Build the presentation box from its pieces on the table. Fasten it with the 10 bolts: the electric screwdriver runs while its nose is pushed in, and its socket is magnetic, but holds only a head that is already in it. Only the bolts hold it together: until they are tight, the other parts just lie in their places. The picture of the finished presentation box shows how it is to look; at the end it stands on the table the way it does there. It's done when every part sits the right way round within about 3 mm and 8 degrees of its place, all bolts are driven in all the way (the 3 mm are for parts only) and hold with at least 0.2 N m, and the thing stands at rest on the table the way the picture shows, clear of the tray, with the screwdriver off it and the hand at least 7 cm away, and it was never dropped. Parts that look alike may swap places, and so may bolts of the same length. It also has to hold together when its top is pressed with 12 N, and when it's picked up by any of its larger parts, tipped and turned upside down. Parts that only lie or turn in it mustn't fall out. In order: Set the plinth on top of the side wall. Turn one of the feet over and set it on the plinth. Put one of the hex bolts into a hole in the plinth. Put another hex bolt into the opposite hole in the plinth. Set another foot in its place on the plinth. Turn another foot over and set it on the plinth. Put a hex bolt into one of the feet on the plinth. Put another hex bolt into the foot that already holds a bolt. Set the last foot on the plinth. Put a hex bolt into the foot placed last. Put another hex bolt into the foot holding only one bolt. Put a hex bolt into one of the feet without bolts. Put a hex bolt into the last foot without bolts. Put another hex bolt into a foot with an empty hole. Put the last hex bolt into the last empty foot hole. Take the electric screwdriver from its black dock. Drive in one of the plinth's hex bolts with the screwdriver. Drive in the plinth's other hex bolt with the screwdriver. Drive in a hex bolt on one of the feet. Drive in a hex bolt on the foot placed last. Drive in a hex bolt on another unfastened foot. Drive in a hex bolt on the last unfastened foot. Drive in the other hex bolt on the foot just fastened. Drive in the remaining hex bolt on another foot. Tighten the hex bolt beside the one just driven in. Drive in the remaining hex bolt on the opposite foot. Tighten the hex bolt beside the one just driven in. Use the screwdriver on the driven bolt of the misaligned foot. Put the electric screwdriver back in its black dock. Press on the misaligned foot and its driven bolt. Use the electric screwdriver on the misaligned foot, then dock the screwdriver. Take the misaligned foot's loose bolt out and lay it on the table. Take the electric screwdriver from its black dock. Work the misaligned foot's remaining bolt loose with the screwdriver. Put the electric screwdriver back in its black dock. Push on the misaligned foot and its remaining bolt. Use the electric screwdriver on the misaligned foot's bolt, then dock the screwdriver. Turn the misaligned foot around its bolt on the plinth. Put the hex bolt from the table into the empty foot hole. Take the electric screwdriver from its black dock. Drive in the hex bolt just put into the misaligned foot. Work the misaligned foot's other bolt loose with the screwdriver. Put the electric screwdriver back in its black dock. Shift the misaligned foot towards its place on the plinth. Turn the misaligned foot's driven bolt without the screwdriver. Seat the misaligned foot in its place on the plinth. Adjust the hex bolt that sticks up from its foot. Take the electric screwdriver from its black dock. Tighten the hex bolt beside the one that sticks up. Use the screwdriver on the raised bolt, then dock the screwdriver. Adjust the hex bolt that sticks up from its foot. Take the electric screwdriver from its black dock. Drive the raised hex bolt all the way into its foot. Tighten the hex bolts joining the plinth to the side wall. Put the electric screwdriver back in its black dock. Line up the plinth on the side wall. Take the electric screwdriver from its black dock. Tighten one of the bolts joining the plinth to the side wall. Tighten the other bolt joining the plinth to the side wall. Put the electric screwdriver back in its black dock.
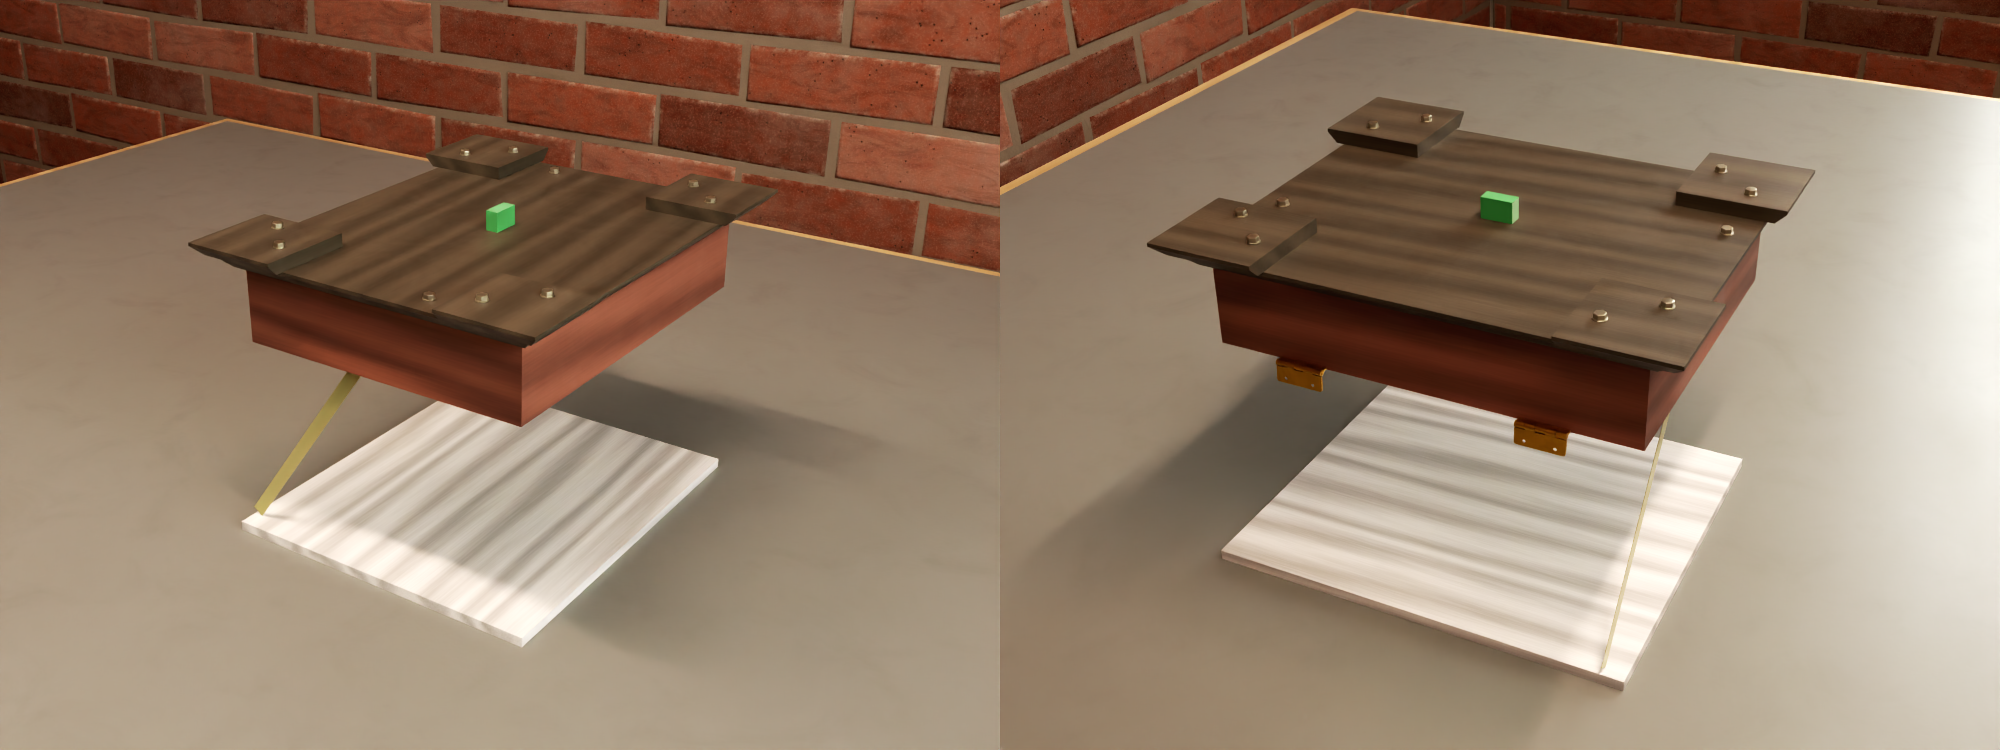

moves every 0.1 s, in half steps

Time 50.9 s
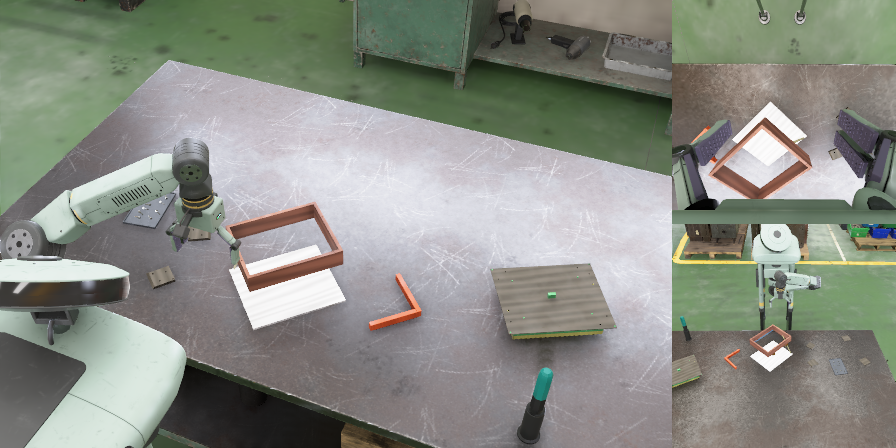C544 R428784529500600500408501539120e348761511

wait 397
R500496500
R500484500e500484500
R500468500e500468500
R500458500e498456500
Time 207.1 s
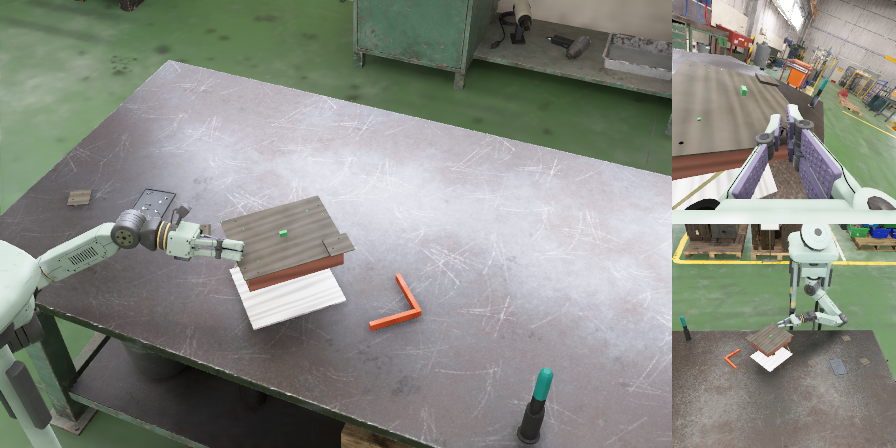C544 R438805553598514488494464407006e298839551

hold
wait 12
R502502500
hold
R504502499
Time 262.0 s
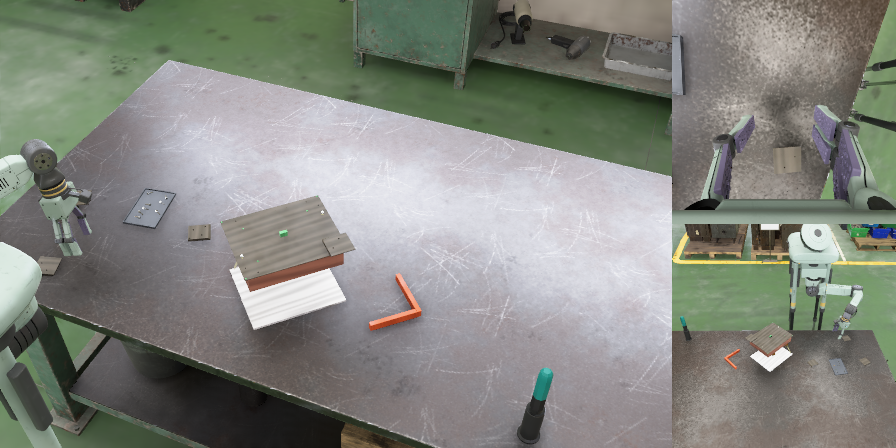C544 R330834589516598488486491401074e257789533

R398540497514496520500
R411534499513496518500
R423530499511498516500
R445520499506498511500
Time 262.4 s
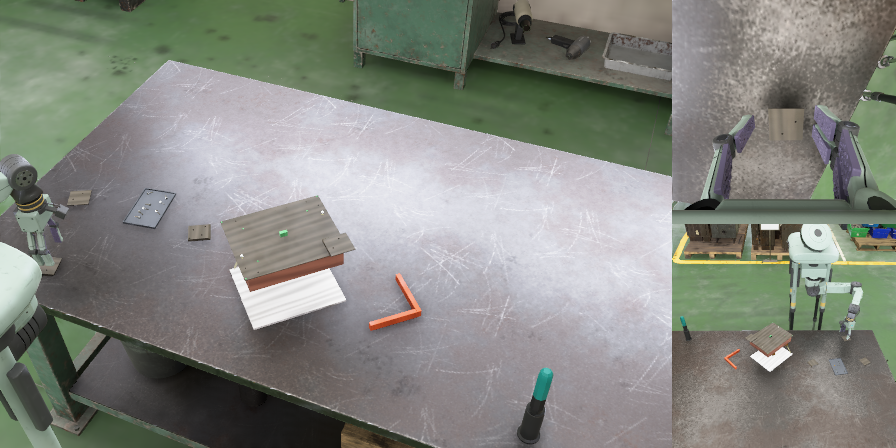C544 R313841589506600497489498401074e251790521

R463514498503498508500
R482506499503500504500
hold
hold
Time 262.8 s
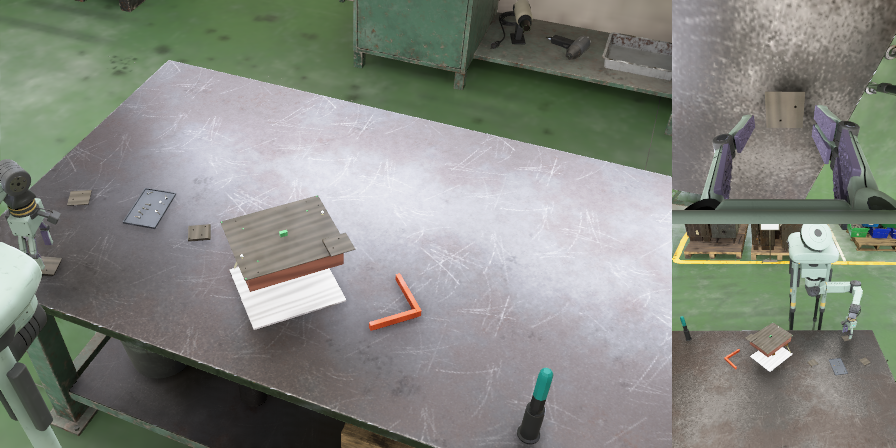C544 R306844588501600500489500401074e250790518

hold
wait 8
R500502500
R500508500
R502518500
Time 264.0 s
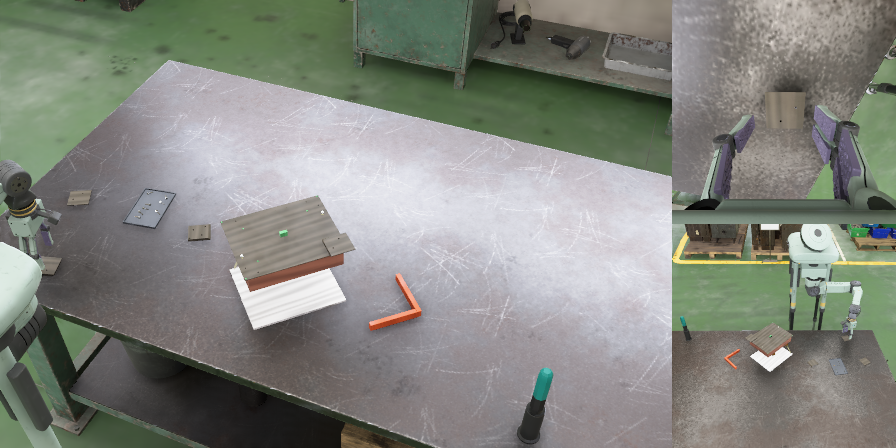C544 R306845589501600500489500401074e250790518

R502528500500500502500
R502534498
R502534498
R500528498
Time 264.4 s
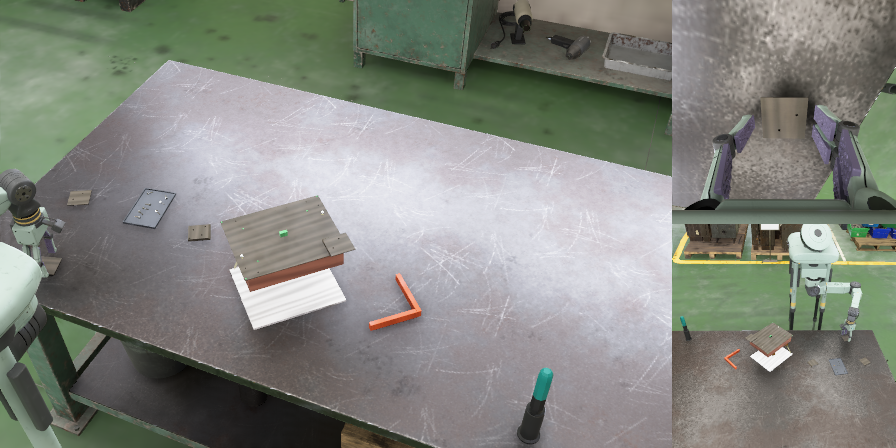C544 R307851588500600500489500401074e250793518

R500518500
R500510500
hold
hold
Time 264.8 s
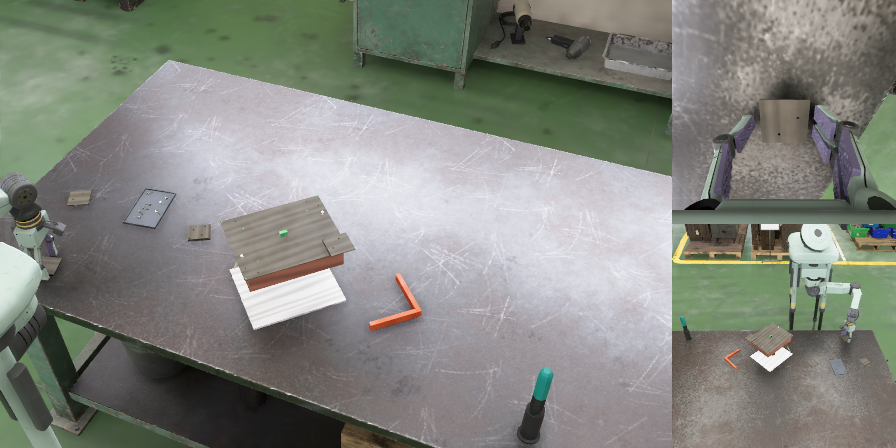C544 R307853588500600500489500401074e250794518

R500500500500500500476
hold
hold
hold
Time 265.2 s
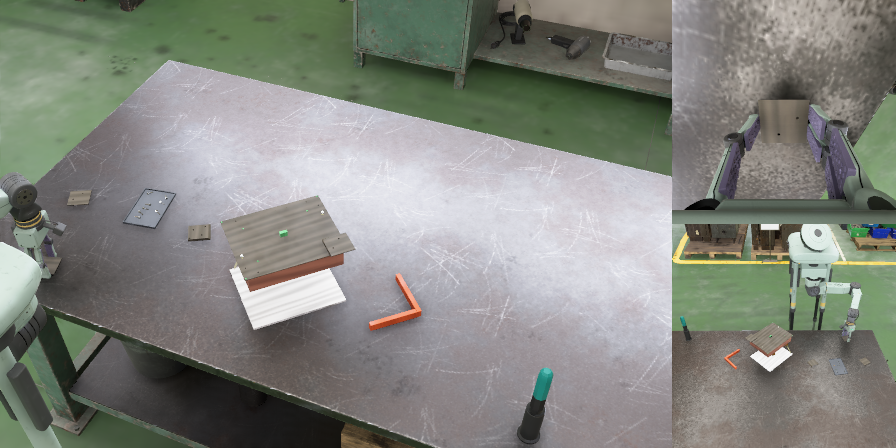C544 R307853588500600500489500401059e250794518

hold
hold
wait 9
R500498500
R500490500
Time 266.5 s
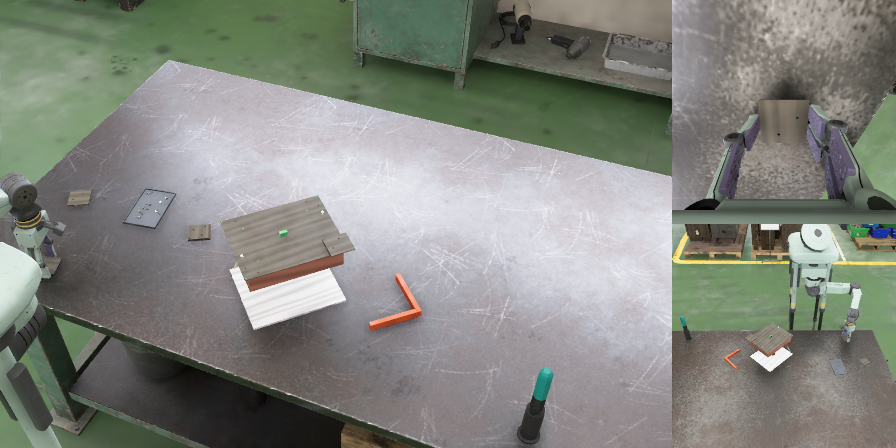C544 R307853588500600500489500401058e250794518

R502482500
R510468498500496500500
R522458498500490500500
R540450499500480500500
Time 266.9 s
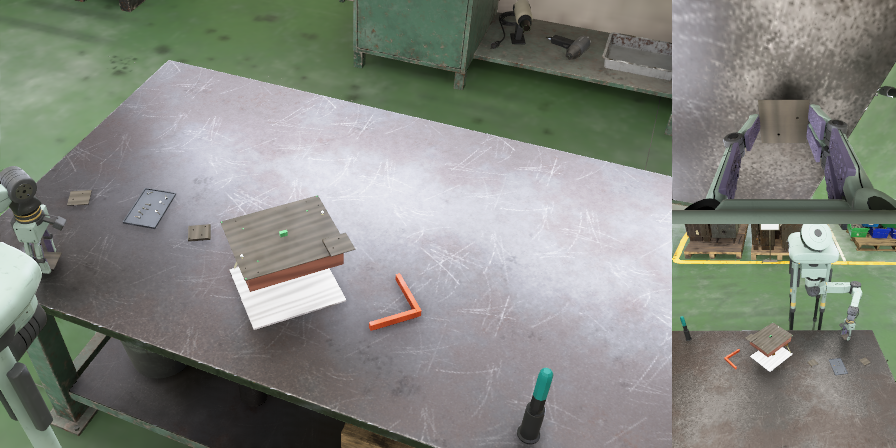C544 R308847588500600500492500400058e250791519

R560448496500470500500
R578448495500462500500
R588450495500458500500
R595452496500456498500
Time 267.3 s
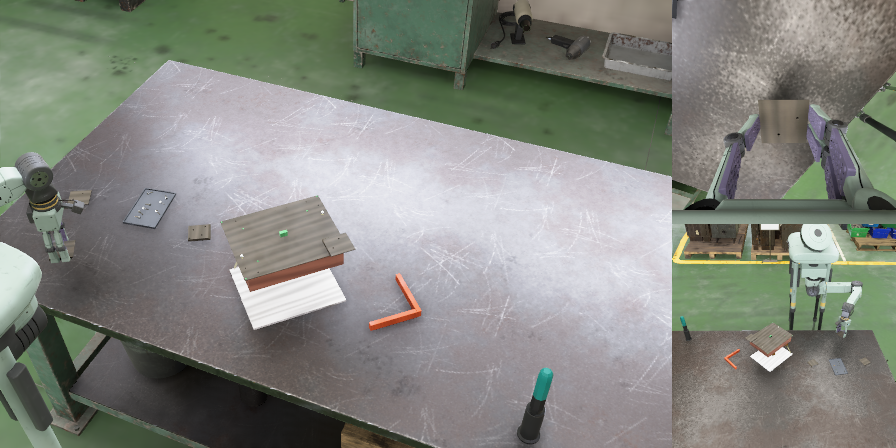C544 R323836587500600500518500402058e255783528

R593454496500454498500
R593454496500454498500
R593454496500454500500
R592456494500454500500
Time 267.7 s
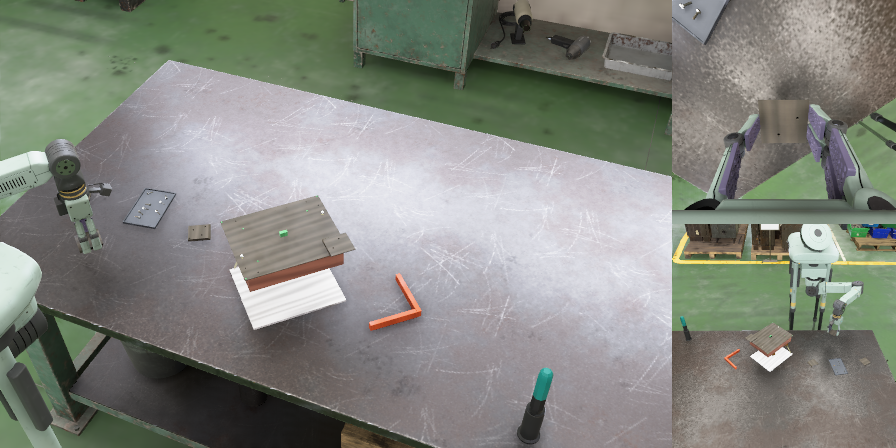C544 R343827586500600500548500412058e265775541

R590454495500454498500e558462553
R592454494500454498500
R592454494500454498500
R594454494502454500500
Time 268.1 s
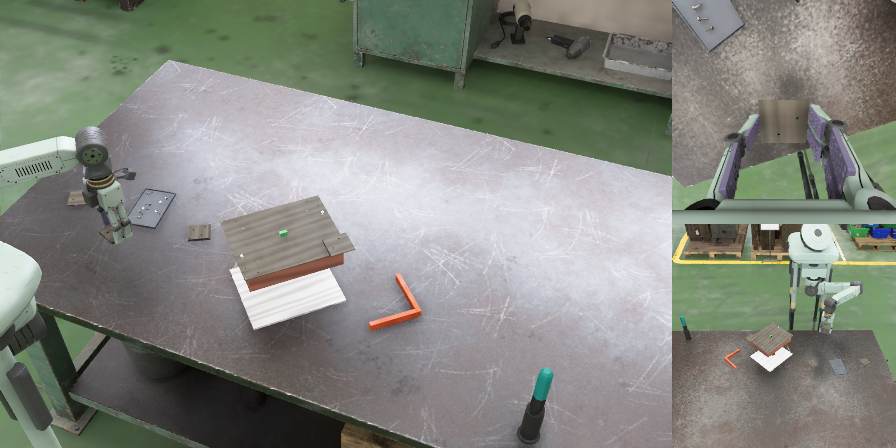C544 R362817585500600499574500433058e278766551

R596452492502454500500
R594454492500454498500
R592454492500454498500e577476535
R592454494500454498500e582488539
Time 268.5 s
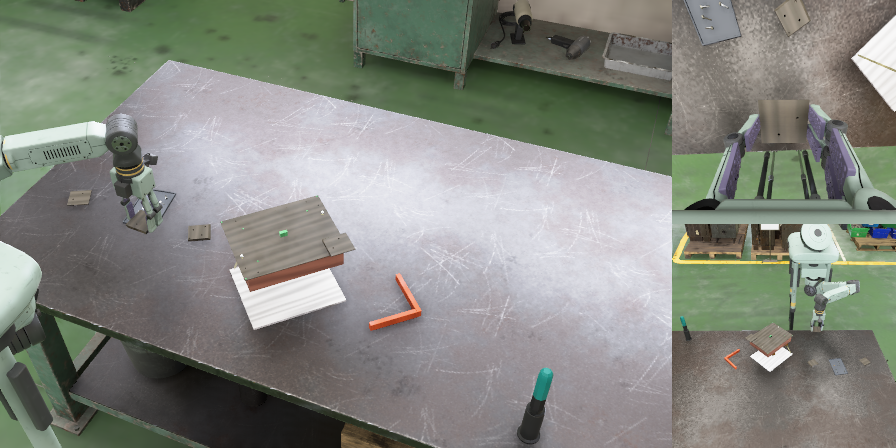C544 R381808583500600500592500460058e294756558

R596456494500454500500
R594462494500454500500e590486529
R596468494502454500500e592498527
R598480493502454498500
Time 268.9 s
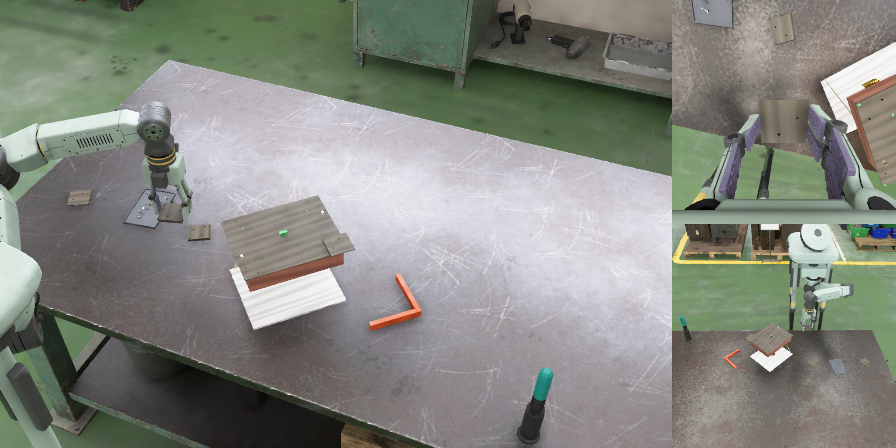C544 R400800581500600499600500492058e313754565

R603488495502454500500
R602496493500454500500e598500516
R596504494500458498500e592520517
R581516496502464498500
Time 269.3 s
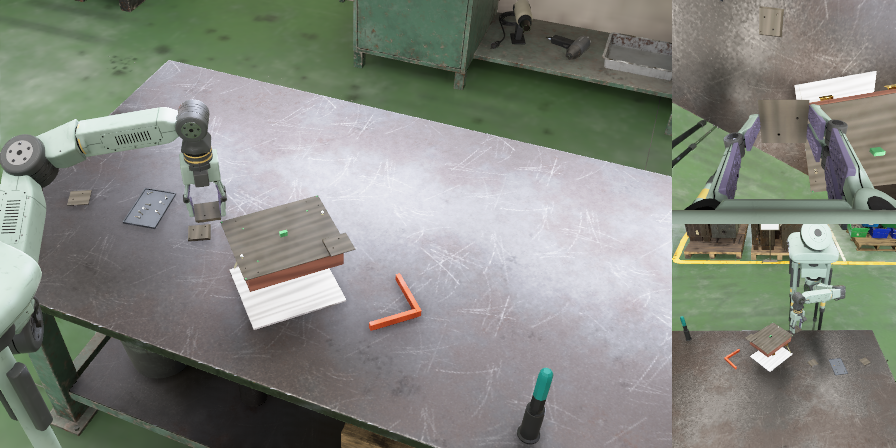C544 R421798580499600499597501524058e334754567

R562520497502472500500
R538522498502482500500
R520524499500490498500
R508518501
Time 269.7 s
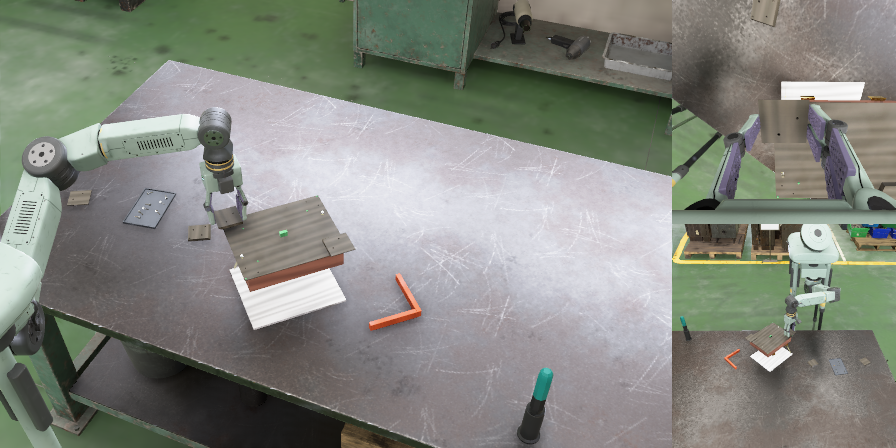C544 R431803579499600499592501538058e342755567

R502510502
R500504500
hold
hold
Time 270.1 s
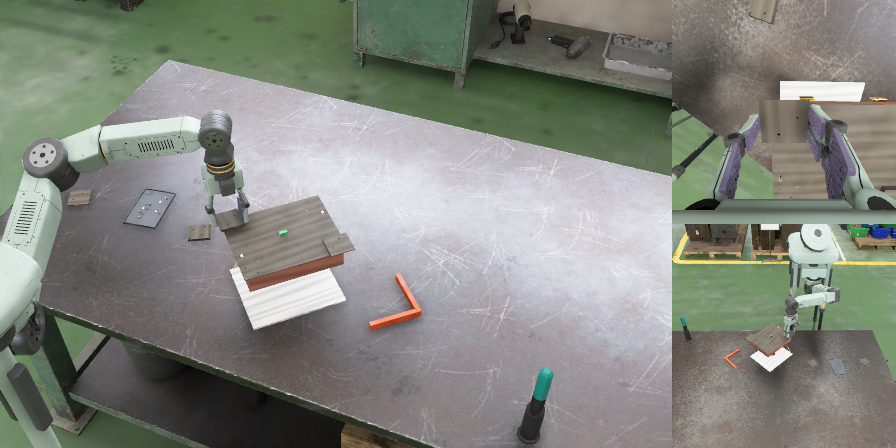C544 R431804579500600499592500539058e342756568

hold
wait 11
R500500500502500500500
R500502500
R500506500502502502500
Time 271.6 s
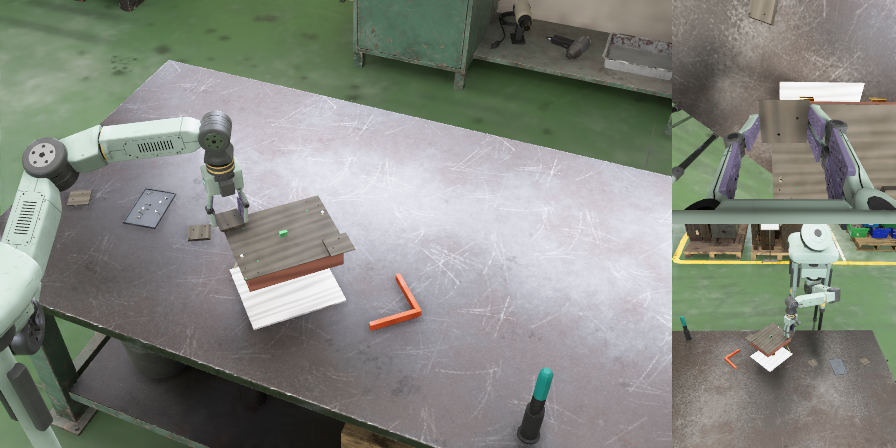C544 R431804579500600500592500539058e342756568

R500510500
R502510500502502502500
R502508500
R500508500
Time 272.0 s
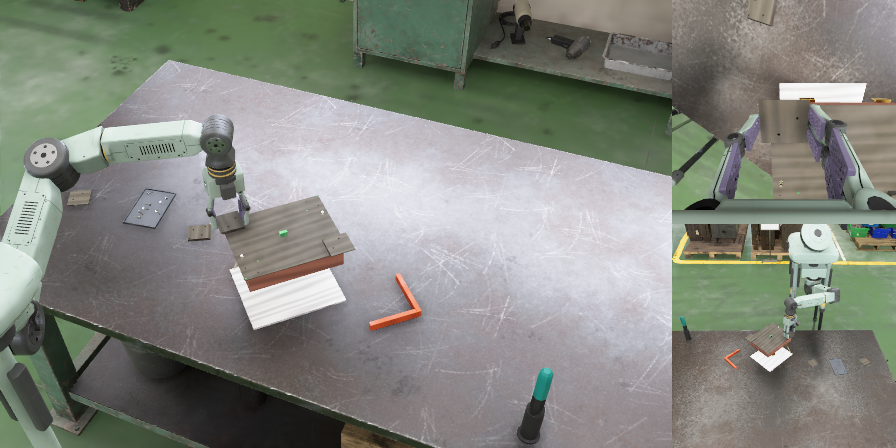C544 R431806579499600501593500537058e342756568

R500508500
hold
R500504500
hold
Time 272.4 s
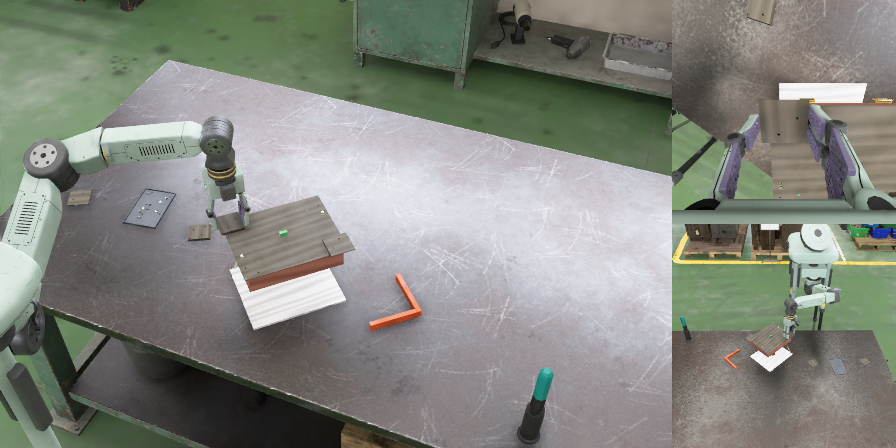C544 R431807579500600501593500537058e342757568

hold
hold
hold
hold
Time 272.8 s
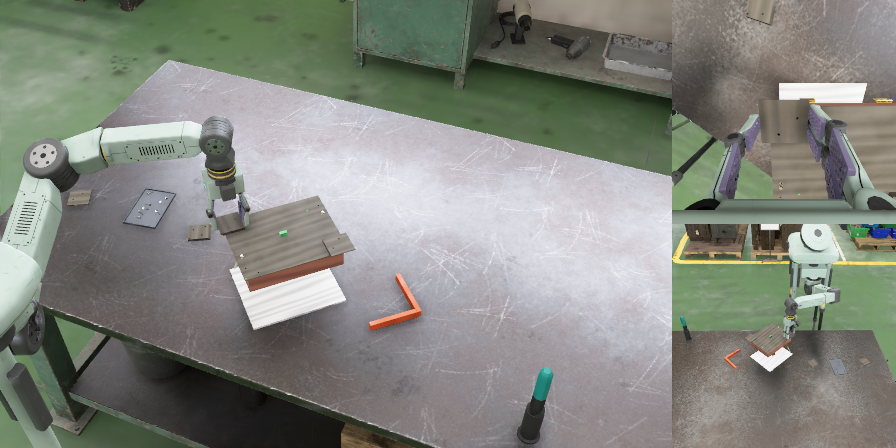C544 R431807579500600501593500537058e342757568

R500502500500500502515
R500502500500500502508
hold
hold
R500500500
